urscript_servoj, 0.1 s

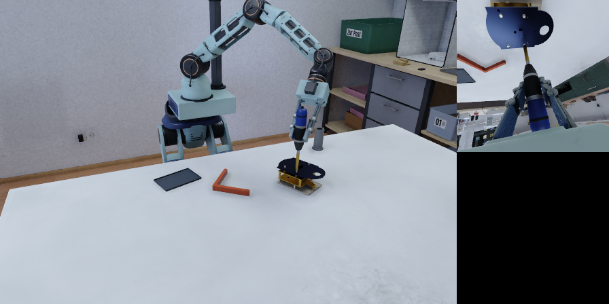R joints -51 46 -29 79 -30 54 98, 647 167 211, 45 -54 -71, 76 65 -1, 34. Torso joints 314. Base. Camera 1581 -430 663, -85 32 -43, 35 93 -1
servoj([-0.8865, 0.8083, -0.4989, 1.3849, -0.5283, 0.9511, 1.7081])
rq_move(193)
set_torso([0.314])
set_base([0.000, 0.000, 0.0000])

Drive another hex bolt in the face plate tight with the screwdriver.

servoj([-0.8869, 0.8103, -0.4992, 1.3857, -0.5287, 0.9490, 1.7105])
rq_move(219)
